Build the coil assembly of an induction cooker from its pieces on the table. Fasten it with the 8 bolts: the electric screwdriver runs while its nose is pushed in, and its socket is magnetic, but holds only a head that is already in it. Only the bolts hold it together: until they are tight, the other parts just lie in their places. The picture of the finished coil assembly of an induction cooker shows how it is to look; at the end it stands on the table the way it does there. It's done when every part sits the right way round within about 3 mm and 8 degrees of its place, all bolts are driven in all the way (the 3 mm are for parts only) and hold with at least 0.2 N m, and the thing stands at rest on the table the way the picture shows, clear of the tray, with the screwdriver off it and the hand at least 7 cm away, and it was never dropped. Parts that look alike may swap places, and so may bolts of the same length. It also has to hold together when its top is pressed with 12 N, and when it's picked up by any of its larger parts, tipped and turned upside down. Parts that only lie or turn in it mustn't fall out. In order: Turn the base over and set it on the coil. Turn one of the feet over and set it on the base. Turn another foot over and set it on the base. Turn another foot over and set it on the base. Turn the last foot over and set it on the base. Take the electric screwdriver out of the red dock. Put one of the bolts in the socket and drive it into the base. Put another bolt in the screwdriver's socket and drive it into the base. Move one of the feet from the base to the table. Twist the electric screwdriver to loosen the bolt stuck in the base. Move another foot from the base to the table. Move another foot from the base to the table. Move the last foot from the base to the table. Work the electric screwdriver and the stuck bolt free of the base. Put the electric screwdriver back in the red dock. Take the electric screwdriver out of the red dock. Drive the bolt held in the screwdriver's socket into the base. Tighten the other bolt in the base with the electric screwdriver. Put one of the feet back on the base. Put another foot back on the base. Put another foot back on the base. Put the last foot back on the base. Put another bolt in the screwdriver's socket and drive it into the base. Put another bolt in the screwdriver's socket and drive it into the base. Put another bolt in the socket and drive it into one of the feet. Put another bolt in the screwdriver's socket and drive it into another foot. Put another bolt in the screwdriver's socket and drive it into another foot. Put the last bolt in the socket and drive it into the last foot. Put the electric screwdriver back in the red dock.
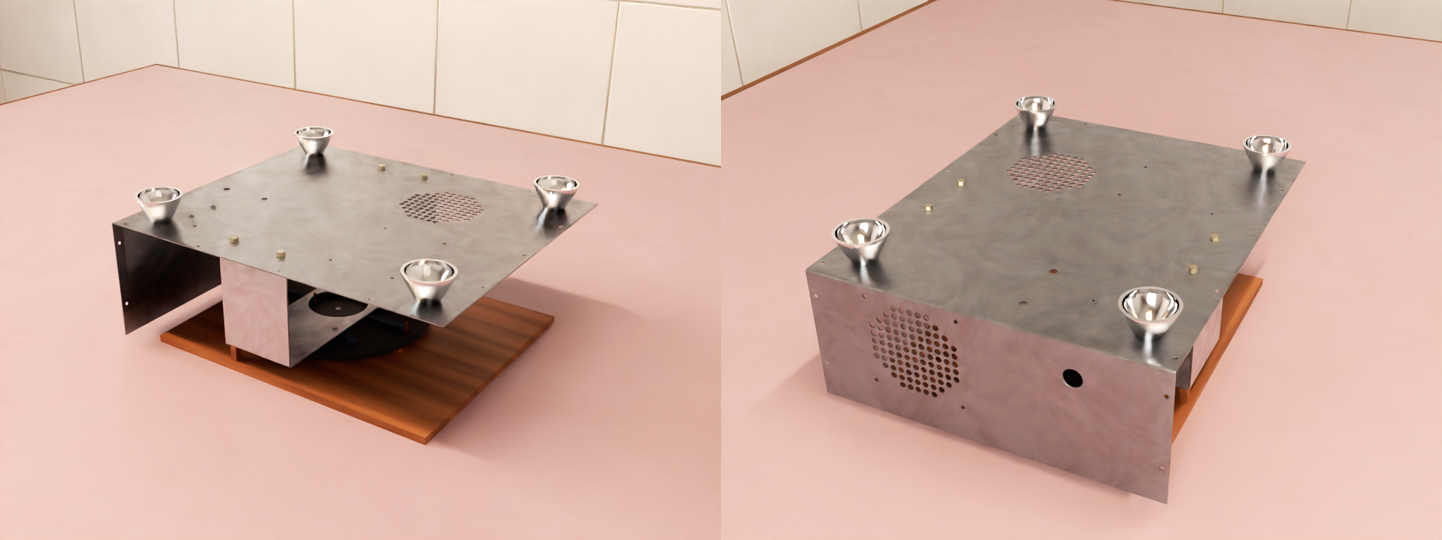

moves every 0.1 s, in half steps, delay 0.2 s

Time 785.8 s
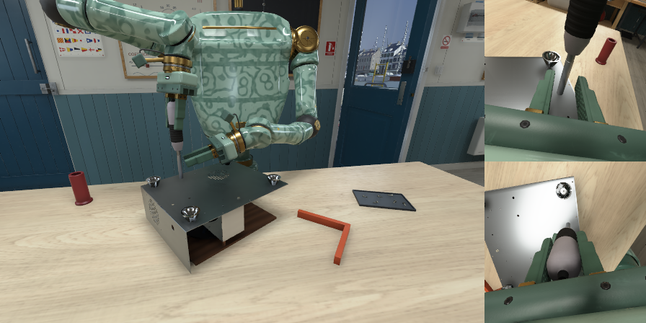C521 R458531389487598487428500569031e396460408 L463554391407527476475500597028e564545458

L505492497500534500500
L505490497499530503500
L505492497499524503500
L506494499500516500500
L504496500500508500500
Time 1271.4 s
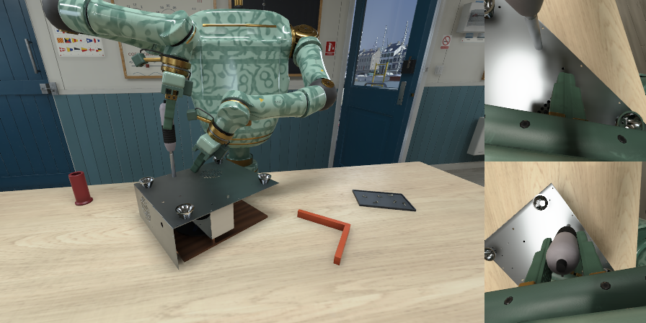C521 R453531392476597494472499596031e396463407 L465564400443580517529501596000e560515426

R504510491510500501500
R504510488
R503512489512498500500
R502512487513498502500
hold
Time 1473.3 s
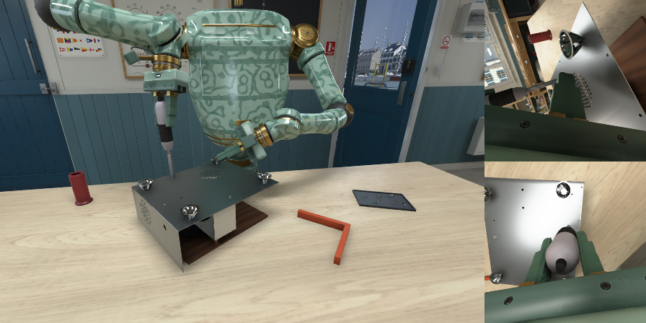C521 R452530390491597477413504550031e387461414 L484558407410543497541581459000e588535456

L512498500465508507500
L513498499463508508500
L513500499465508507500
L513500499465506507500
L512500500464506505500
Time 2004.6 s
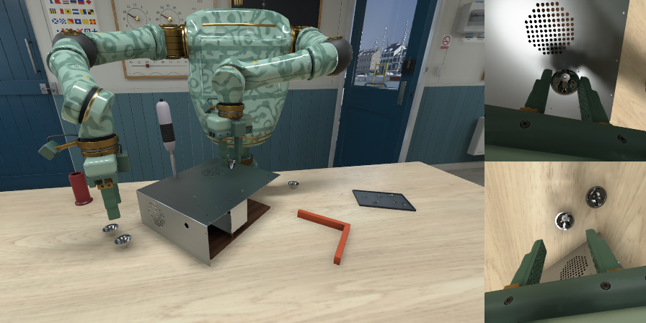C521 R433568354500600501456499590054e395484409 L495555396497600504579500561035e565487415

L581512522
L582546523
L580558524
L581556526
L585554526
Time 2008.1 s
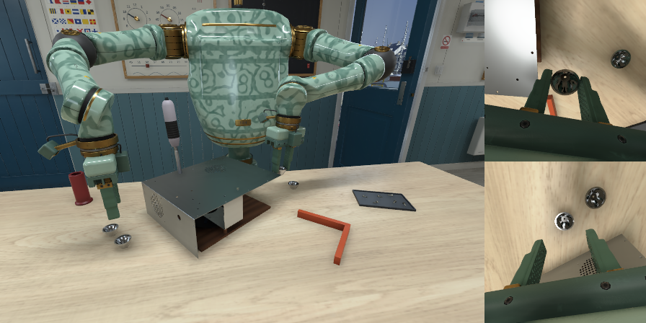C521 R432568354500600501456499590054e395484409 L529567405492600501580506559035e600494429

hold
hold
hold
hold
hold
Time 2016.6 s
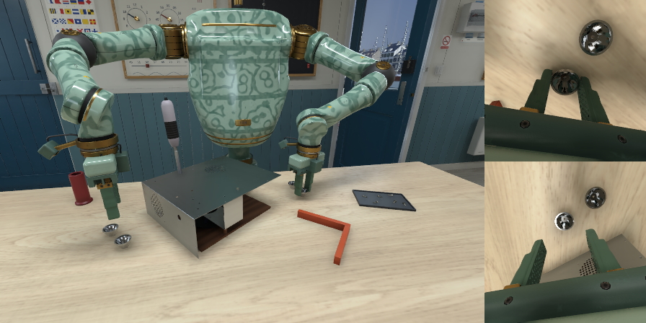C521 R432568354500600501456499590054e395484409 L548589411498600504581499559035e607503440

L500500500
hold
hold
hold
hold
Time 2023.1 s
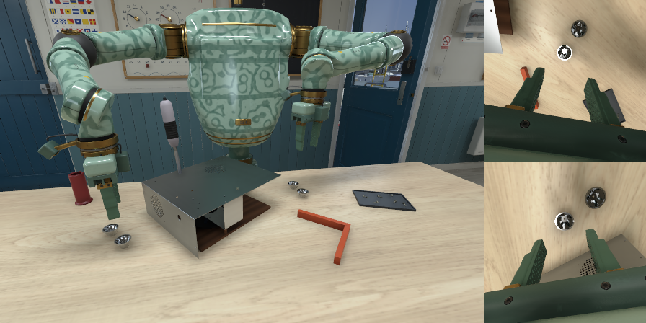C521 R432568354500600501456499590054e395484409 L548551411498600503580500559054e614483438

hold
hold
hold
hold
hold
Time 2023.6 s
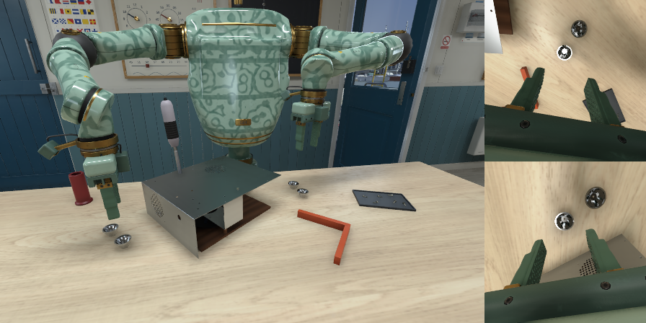C521 R432568354500600501456499590054e395484409 L548551411498600503580500559054e614483438

hold
hold
hold
hold
hold
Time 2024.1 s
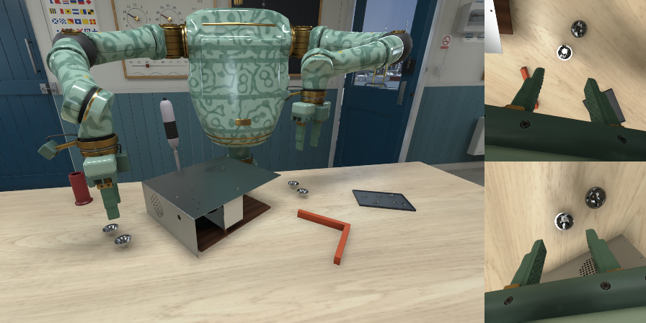C521 R432568354500600501456499590054e395484409 L548551411498600503580500559054e614483438

hold
hold
hold
hold
hold
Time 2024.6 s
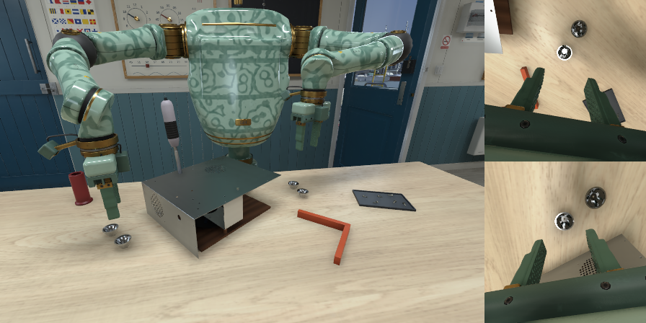C521 R432568354500600501456499590054e395484409 L548551411498600503580500559054e614483438

hold
hold
hold
hold
hold
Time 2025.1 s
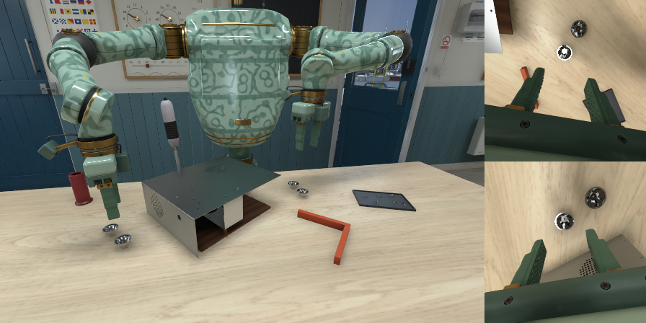C521 R432568354500600501456499590054e395484409 L548551411498600503580500559054e614483438

hold
hold
hold
hold
hold
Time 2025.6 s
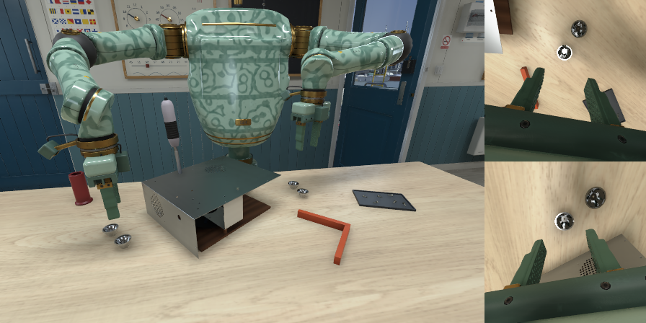C521 R432568354500600501456499590054e395484409 L548551411498600503580500559054e614483438

hold
hold
hold
hold
hold
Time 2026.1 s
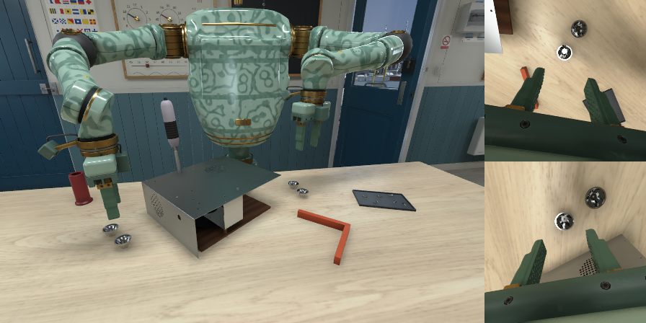C521 R432568354500600501456499590054e395484409 L548551411498600503580500559054e614483438

hold
hold
hold
hold
hold
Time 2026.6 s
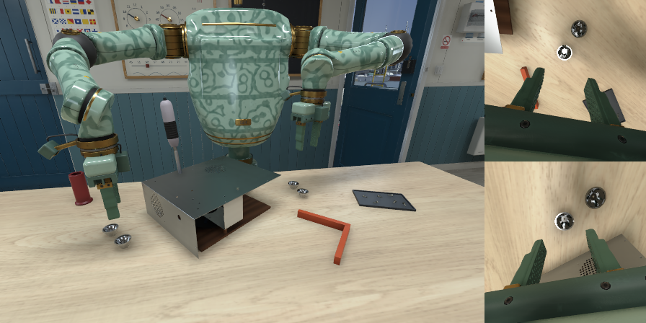C521 R432568354500600501456499590054e395484409 L548551411498600503580500559054e614483438

hold
hold
hold
hold
hold
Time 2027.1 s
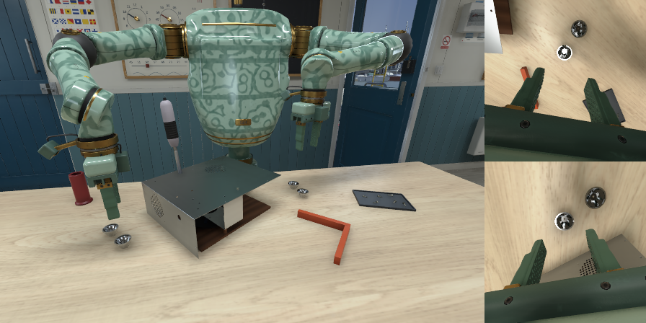C521 R432568354500600501456499590054e395484409 L548551411498600503580500559054e614483438

hold
hold
hold
hold
hold
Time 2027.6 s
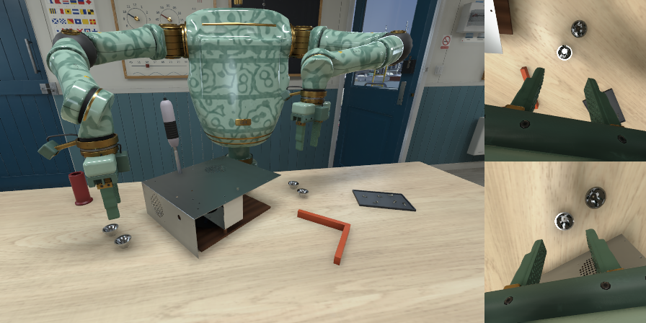C521 R432568354500600501456499590054e395484409 L548551411498600503580500559054e614483438

hold
hold
hold
hold
hold
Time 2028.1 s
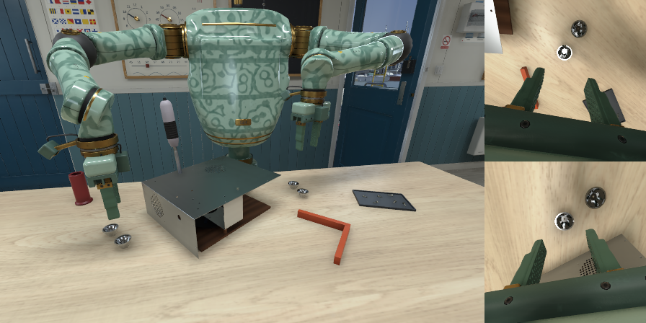C521 R432568354500600501456499590054e395484409 L548551411498600503580500559054e614483438

hold
hold
hold
hold
hold
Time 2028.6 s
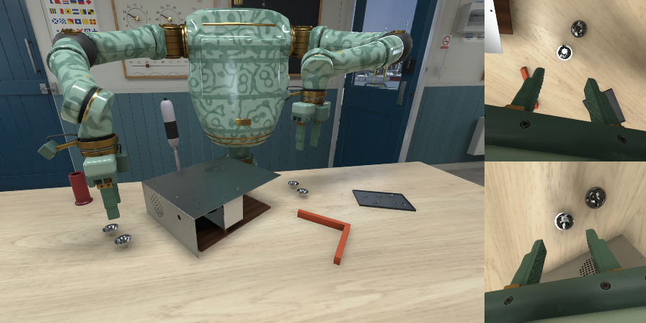C521 R432568354500600501456499590054e395484409 L548551411498600503580500559054e614483438

hold
hold
hold
hold
hold
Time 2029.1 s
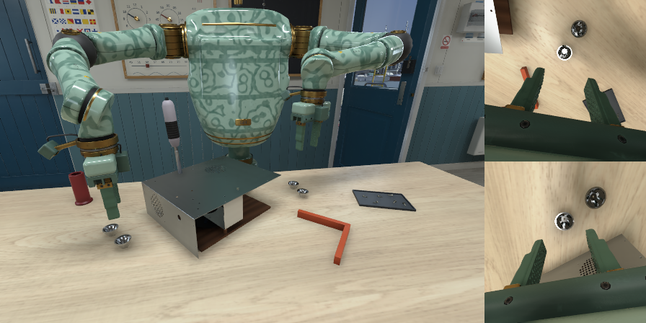C521 R432568354500600501456499590054e395484409 L548551411498600503580500559054e614483438

hold
hold
hold
hold
hold
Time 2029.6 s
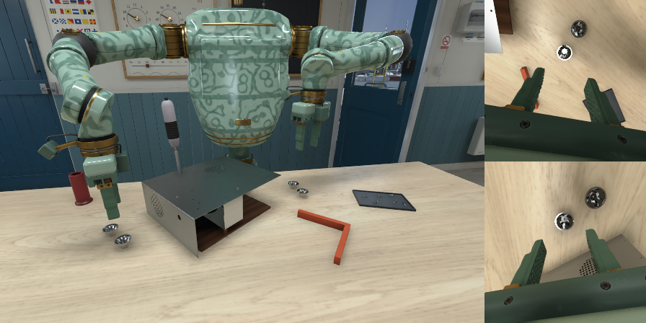C521 R432568354500600501456499590054e395484409 L548551411498600503580500559054e614483438

hold
hold
hold
hold
hold
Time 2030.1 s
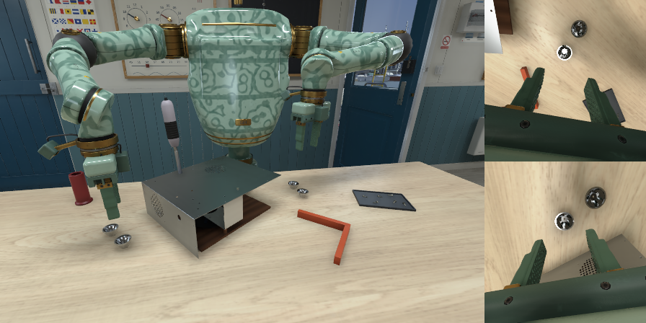C521 R432568354500600501456499590054e395484409 L548551411498600503580500559054e614483438

hold
hold
hold
hold
hold
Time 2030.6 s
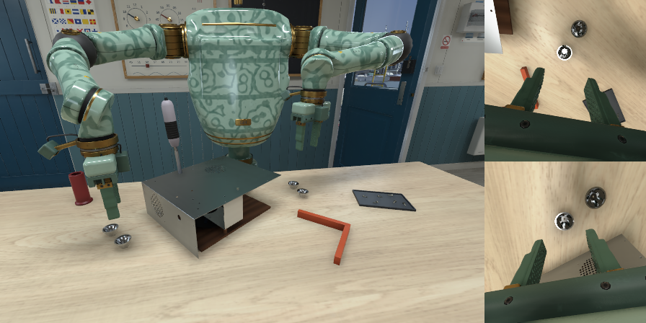C521 R432568354500600501456499590054e395484409 L548551411498600503580500559054e614483438

hold
hold
hold
hold
hold
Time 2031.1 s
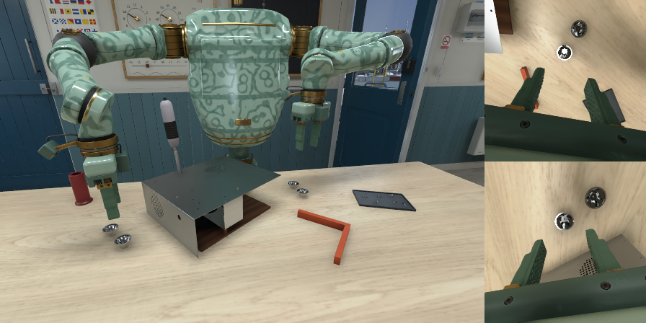C521 R432568354500600501456499590054e395484409 L548551411498600503580500559054e614483438

hold
hold
hold
hold
hold
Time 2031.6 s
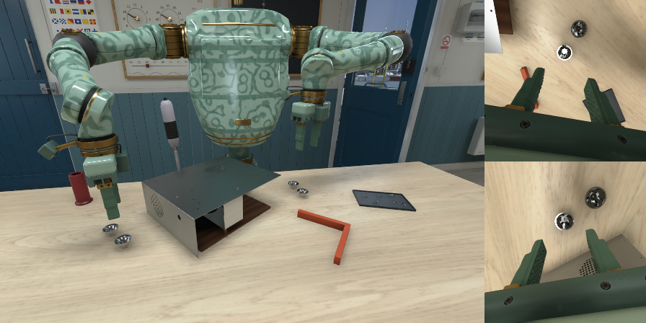C521 R432568354500600501456499590054e395484409 L548551411498600503580500559054e614483438

hold
hold
hold
hold
hold
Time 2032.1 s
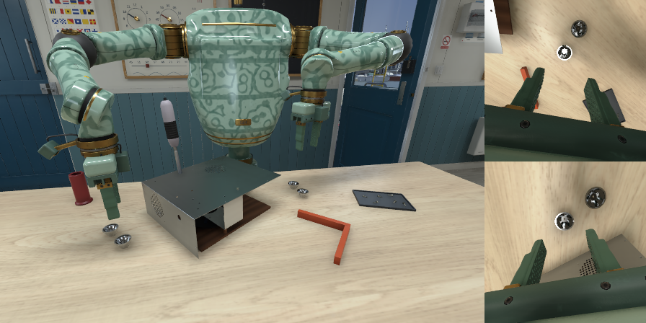C521 R432568354500600501456499590054e395484409 L548551411498600503580500559054e614483438

hold
hold
hold
hold
hold
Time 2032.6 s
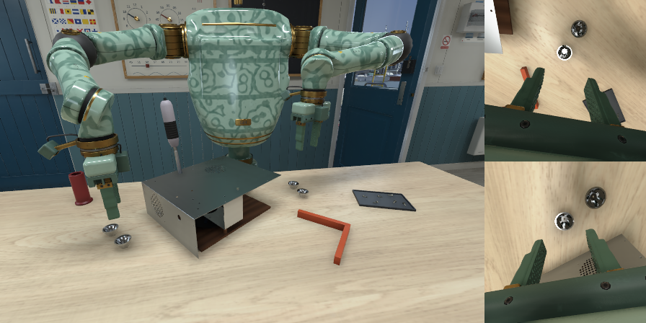C521 R432568354500600501456499590054e395484409 L548551411498600503580500559054e614483438

hold
hold
hold
hold
hold
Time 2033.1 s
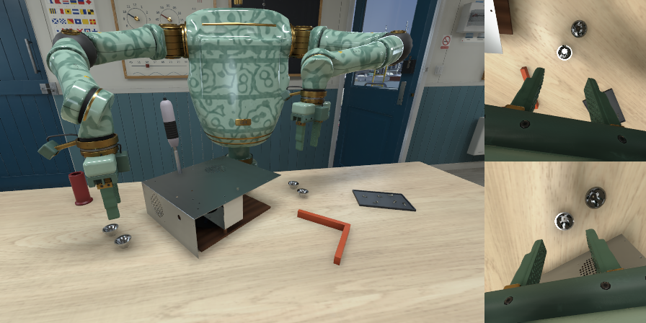C521 R432568354500600501456499590054e395484409 L548551411498600503580500559054e614483438

hold
hold
hold
hold
hold
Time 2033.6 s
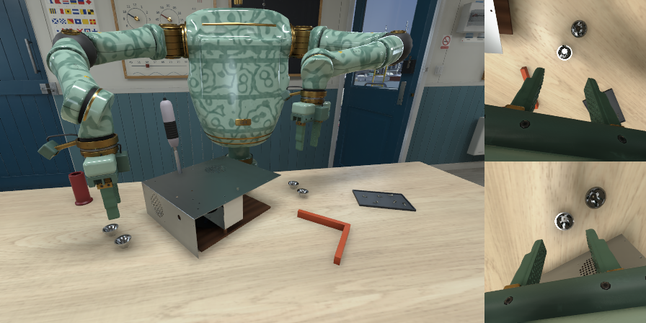C521 R432568354500600501456499590054e395484409 L548551411498600503580500559054e614483438

hold
hold
hold
hold
hold
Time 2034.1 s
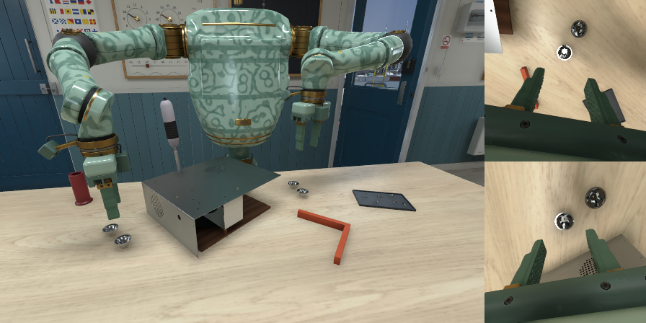C521 R432568354500600501456499590054e395484409 L548551411498600503580500559054e614483438

hold
hold
hold
hold
hold
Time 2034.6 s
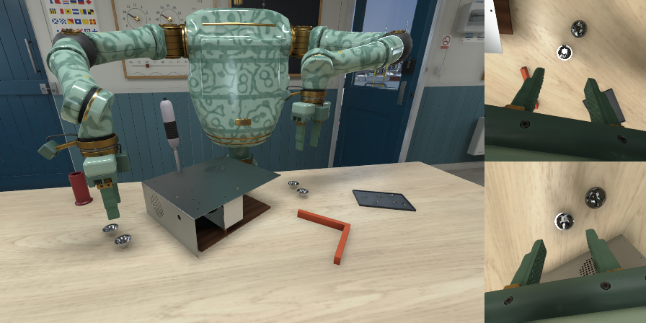C521 R432568354500600501456499590054e395484409 L548551411498600503580500559054e614483438

hold
hold
hold
hold
hold
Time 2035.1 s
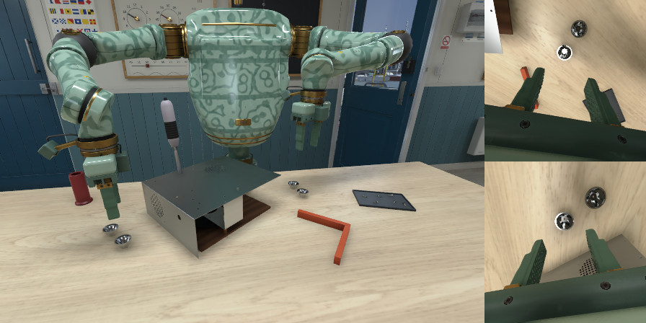C521 R432568354500600501456499590054e395484409 L548551411498600503580500559054e614483438

hold
hold
hold
hold
hold
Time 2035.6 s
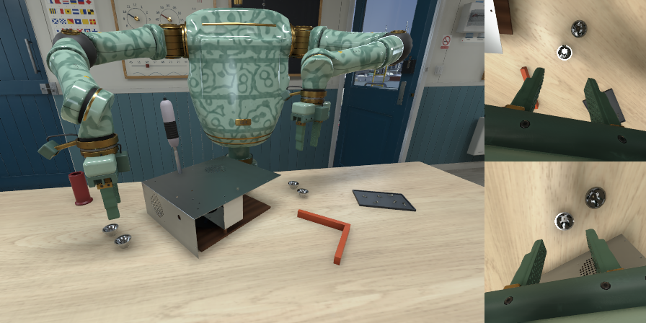C521 R432568354500600501456499590054e395484409 L548551411498600503580500559054e614483438

hold
hold
hold
hold
hold
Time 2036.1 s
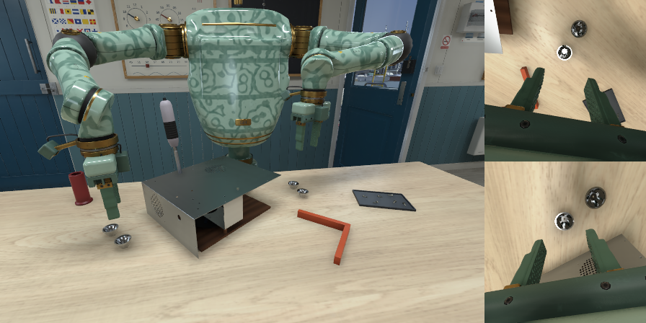C521 R432568354500600501456499590054e395484409 L548551411498600503580500559054e614483438

hold
hold
hold
hold
hold
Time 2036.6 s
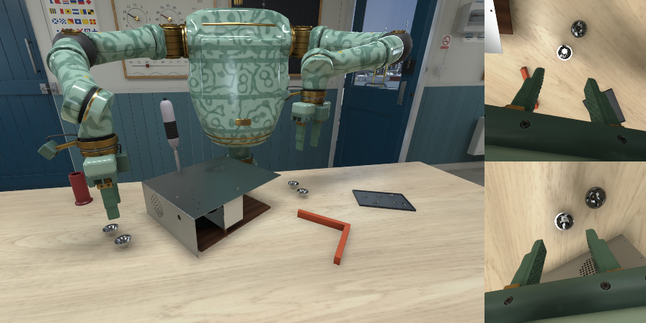C521 R432568354500600501456499590054e395484409 L548551411498600503580500559054e614483438

hold
hold
hold
hold
hold
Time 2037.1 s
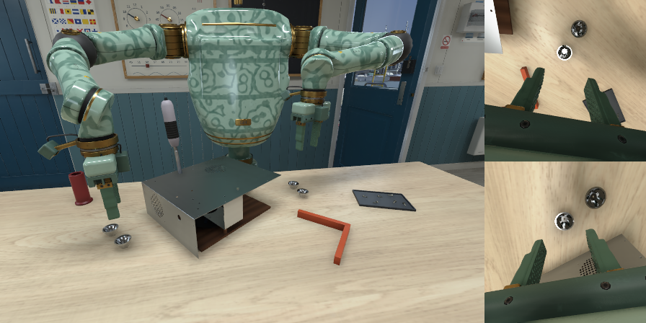C521 R432568354500600501456499590054e395484409 L548551411498600503580500559054e614483438

hold
R499498503502502499460
R500494507503504498460
R501490509503506498460
R502490511505506497479
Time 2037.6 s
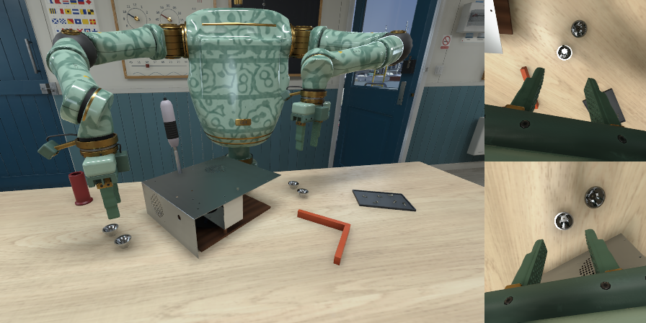C521 R432567354500600502457498590021e395484409 L548551411498600503580500559054e614483438

R502490511506508499500
R501490509506508499500
R501490509505506497500
R499490510505506497500
R500490512508508498500
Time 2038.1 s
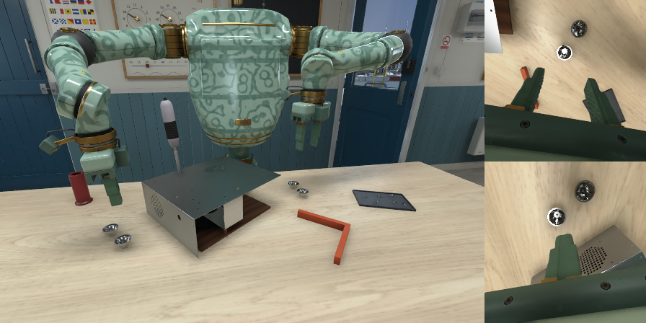C521 R433564357503600508464494593000e394483409 L548551411498600503580500559054e614483438

R502492511508508498500
R501492509505508497500
R499492510506508499500
R500492512506506499500
R500494512506506499500
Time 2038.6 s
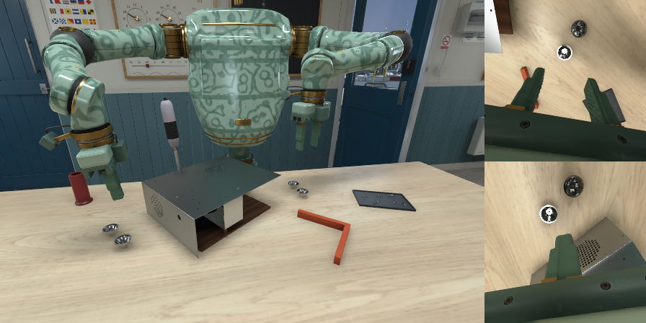C521 R433562360506599514471489595000e393482410 L548551411498600503580500559054e614483438

R500494512508508498500
R500492512507508496500
R500494512505508497500
R499496514506508499500
R501496513509508499500
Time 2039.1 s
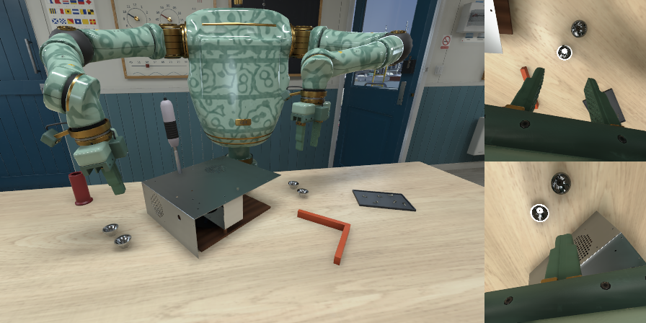C521 R433561362509598519477484596000e392482410 L548551411498600503580500559054e614483438

R501494513508508498500
R501494513506506499500
R501496513506506499500
R501496513506508499500
R501496513506508499500
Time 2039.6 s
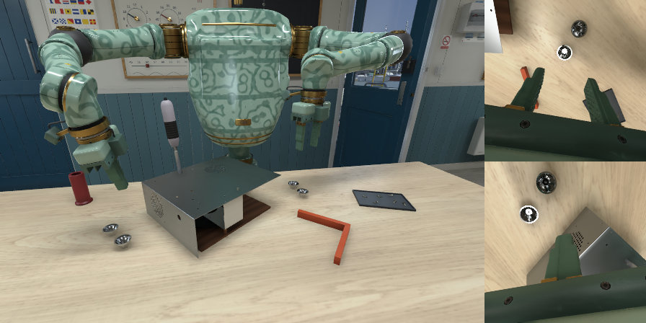C521 R433560366512596525483478596000e391482411 L548551411498600503580500559054e614483438

R501498513506506499500
R500498512509506499500
R500498512509506499500
R501498513506506499500
R501498513506508499500
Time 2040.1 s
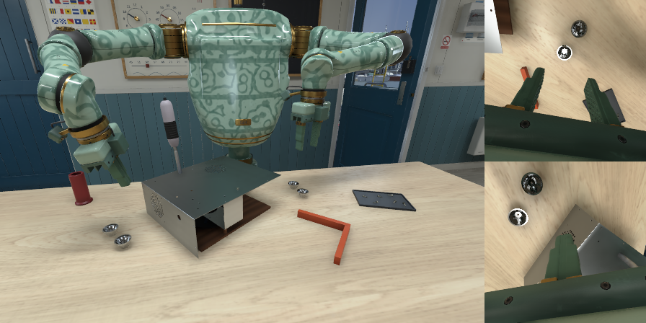C521 R433559369515594530489471595000e391482411 L548551411498600503580500559054e614483438

R501498513506508499500
R500498512506506499500
R500500512507506500500
R499500514507506500500
R499500514504506500500
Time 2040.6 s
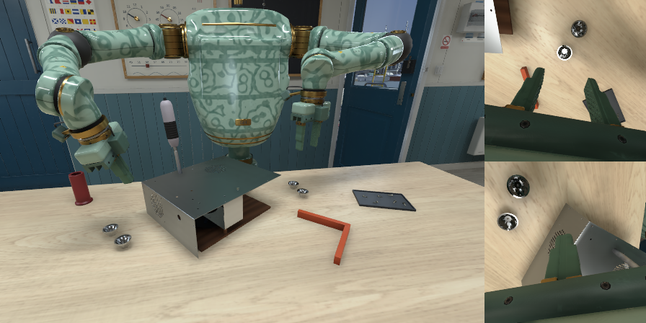C521 R433559373518592536496465593000e390482412 L548551411498600503580500559054e614483438

R500500512504506500500
R500502512507506500500
R500502512507504500500
R500500512506504499500
R501500513506506499500
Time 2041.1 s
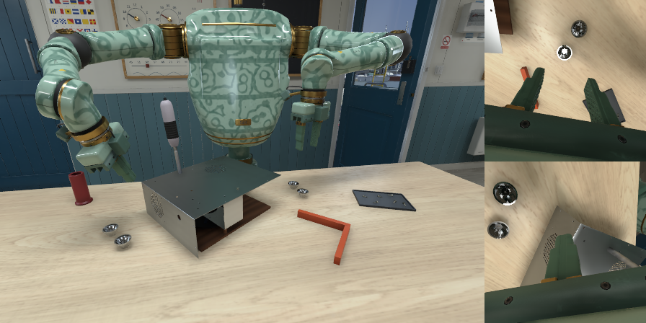C521 R433560376519590540500459591000e389483413 L548551411498600503580500559054e614483438

R501500513506506499500
R501500513507506500500
R499500514505506501500
R499500514505506501500
R501500513507506500500
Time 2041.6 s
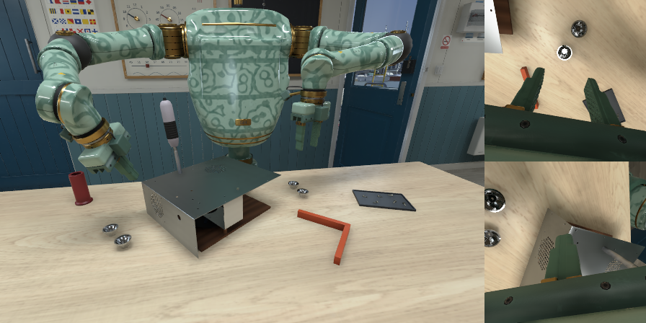C521 R433560379522587544505454589000e388484414 L548551411498600503580500559054e614483438

R501502513507506500500
R501500513506504499500
R498500513506504499500
R499500514507506500500
R501500513507506500500
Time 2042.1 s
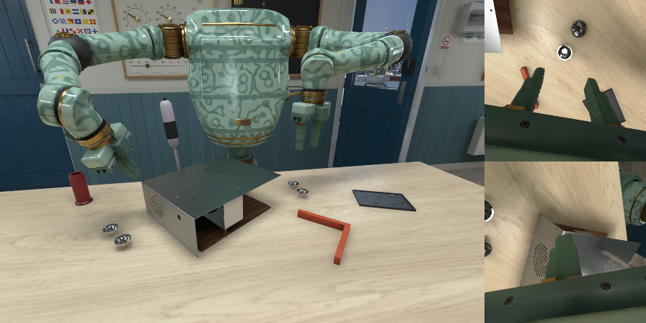C521 R433560383524584548510448585000e387485415 L548551411498600503580500559054e614483438

R503502512505506501500
R500502512505506501500
R500502512507504500500
R501502513507504500500
R503502512507506500500
